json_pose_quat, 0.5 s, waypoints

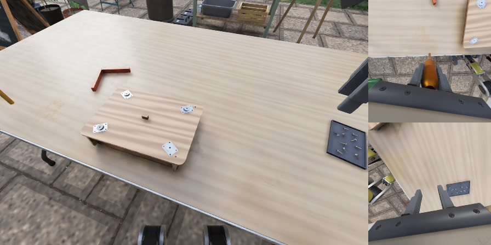R 330 -290 244, 0 0 -100, 85 -52 0, 40. L 430 462 266, 0 0 -100, -58 -82 0, 30. Base. Head 0 52. Camera 115 0 446, 62 0 -79, 0 -100 0
{"right": {"position": [0.330, -0.290, 0.244], "rotation": [0.001, -0.872, -0.490, 0.000], "gripper": 0.040}, "left": {"position": [0.430, 0.462, 0.266], "rotation": [0.002, -0.953, 0.303, 0.001], "gripper": 0.030}, "base": [0.000, 0.000, 0.000], "head": [0.000, 0.907]}

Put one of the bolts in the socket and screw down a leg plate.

{"left": {"position": [0.438, 0.263, 0.264], "rotation": [0.000, -0.849, 0.529, 0.000], "gripper": 0.000}, "head": [-0.002, 0.907]}
